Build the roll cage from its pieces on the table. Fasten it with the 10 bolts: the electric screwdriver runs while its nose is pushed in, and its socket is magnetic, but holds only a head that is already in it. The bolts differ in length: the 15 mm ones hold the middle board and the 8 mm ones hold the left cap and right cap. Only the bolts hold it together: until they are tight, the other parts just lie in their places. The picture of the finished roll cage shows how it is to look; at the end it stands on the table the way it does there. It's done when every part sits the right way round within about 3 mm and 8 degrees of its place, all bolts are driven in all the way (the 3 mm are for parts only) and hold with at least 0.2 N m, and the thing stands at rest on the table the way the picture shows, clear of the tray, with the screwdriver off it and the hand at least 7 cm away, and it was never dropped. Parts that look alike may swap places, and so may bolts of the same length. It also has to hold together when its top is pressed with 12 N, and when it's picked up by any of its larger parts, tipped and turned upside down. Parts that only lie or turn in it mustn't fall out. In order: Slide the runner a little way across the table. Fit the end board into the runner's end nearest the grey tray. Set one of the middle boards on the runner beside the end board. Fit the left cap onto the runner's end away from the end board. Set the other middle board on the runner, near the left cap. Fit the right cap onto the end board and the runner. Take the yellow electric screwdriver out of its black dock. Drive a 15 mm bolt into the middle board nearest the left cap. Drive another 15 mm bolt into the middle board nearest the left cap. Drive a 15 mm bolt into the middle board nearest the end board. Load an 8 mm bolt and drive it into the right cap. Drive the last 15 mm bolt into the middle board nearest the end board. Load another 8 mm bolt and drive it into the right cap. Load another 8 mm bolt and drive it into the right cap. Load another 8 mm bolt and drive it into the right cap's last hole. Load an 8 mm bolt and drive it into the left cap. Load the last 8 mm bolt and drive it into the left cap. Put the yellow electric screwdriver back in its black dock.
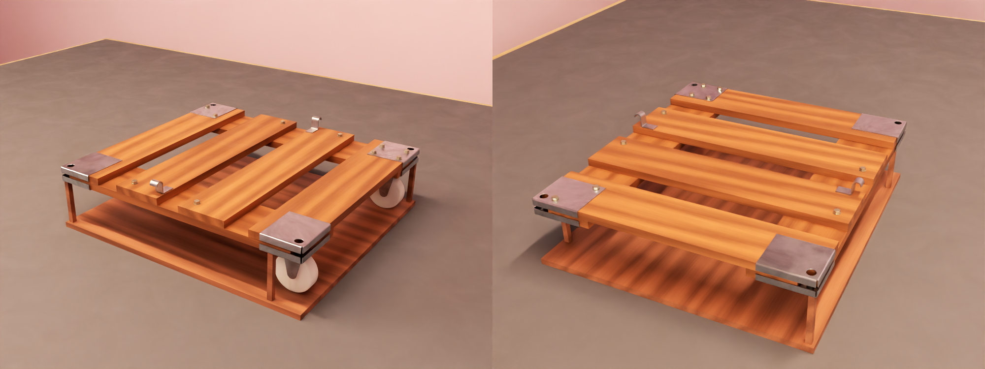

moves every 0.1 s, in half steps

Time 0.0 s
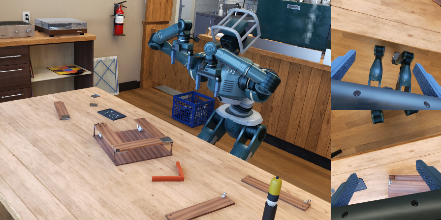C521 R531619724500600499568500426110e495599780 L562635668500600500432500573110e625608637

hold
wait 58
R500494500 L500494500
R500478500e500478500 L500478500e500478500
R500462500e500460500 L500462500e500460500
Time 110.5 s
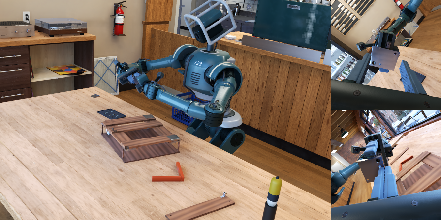C521 R473635691538500407419549467000e475647812 L478632690464504593547587515060e563638602

L498496499496500499500
L496496499495500497500
L496496499495502497500
hold
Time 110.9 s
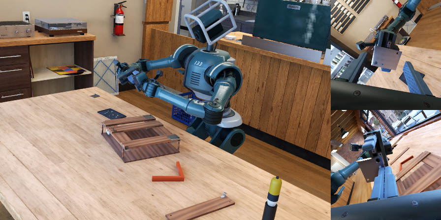C521 R473635691538500407419549467000e475647812 L477631689464507593549586512070e562636602

L500498500
L500498500
hold
hold
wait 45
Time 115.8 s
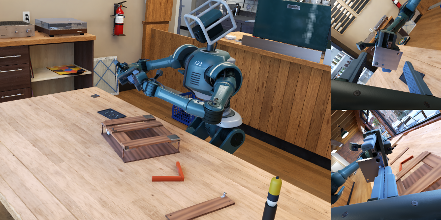C521 R473635691538500407419549467000e475647812 L477631690464508593549586512070e562635602

L499502504
L498502507
L499502511500502500500
L497502511
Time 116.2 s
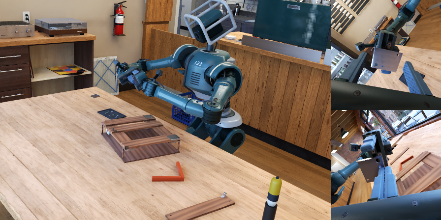C521 R473635691538500407419549467000e475647812 L477631691465507593549586511070e561636603

L496504509498502501500
L497502505500502500500
L499500502500502500500
hold
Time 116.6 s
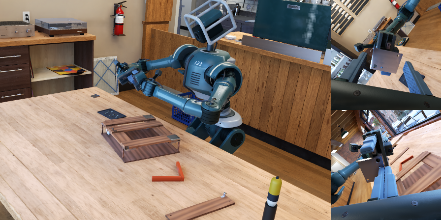C521 R473635691538500407419549467000e475647812 L476631692466508594549587510070e559636603

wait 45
L500500500500500500460
L500500500500500500460
L500500500500500500460
L500500500500500500460
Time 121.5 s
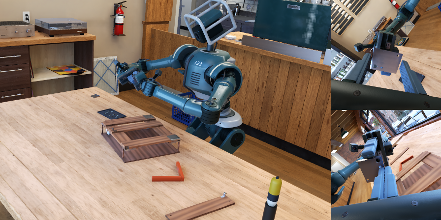C521 R473635691538500407419549467000e475647812 L476631692466508594549587510056e559636603

L500500500500500500490
L500500500500500500490
L500500500500500500490
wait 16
R500500500500500500516
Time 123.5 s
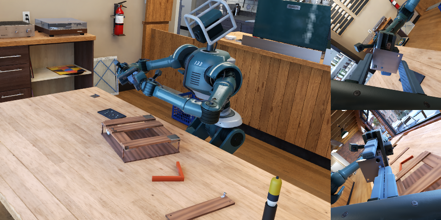C521 R473635691538500407419549467000e475647812 L476631692466508594549587510051e559636603

hold
hold
hold
L500500500
R496500507
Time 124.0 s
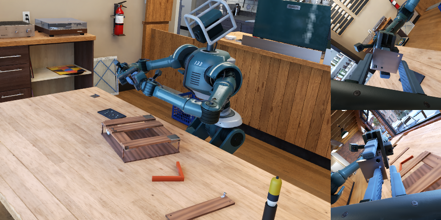C521 R473635691538500407419549467016e475647812 L476631692466508594549587510051e559636603

R491500519
R483500536 L501500496
R478500552 L505500488499500498500
R475502564506500505500 L506504471495498491500
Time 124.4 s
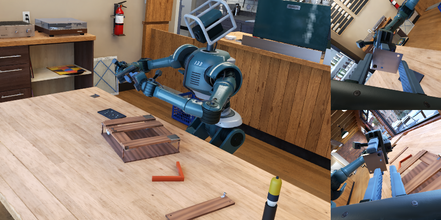C521 R469636699538501407419549468016e478647817 L477631690466509594550586510051e560636603

R474504568514500513500 L507510452489498482500
R478508569526498524500 L503520430478494467500
R480512566537496535500 L498528415470490453500
R483514563548492542500 L493534404464486442500
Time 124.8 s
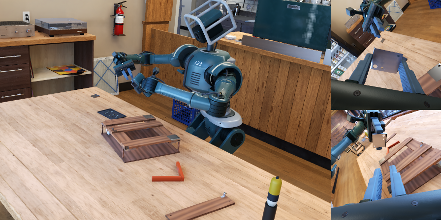C521 R464637714536528411411538476016e480638826 L477636675467533588571570500051e565626600

R481514564553490545500 L492538400461480438500
R480514566555488547500 L493540396458474439500
R479514571557486546500 L492538394454470442500
R479512571556482544500 L492536394455468444500
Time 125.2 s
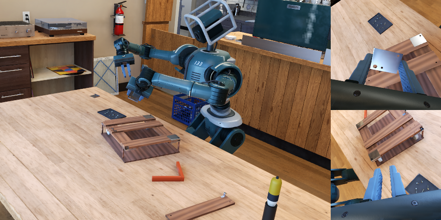C521 R460640728527570434404516478016e479626827 L475644653475570566594534500051e563614601

R479510573558480542500 L492536392453464447500
R478508575559478539500e485456477 L494534392451458454500
R480506575561476537500 L496532391450456458500
R481504566557476531500 L498532392450456462500
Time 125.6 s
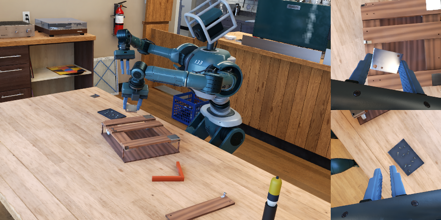C521 R455641744510596473406501467016e477618824 L474651630488594532597505524051e557604604

R483506557553478526500 L497536395449456467500
R487504543541482519500e493474483 L496540414455464475500
R492500529527488513500e500470494 L496548437466472483500e470496519
R496498516514494504500 L498554463479484492500
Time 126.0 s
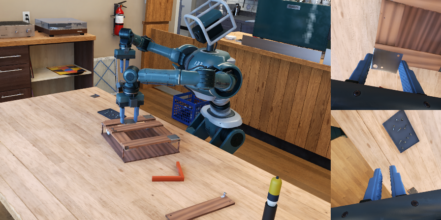C521 R453642752500600498409499458016e475612820 L474659614499600504589499545051e550602609

L495550483491492496500
L498544494498498499500
L498528499
L499512502
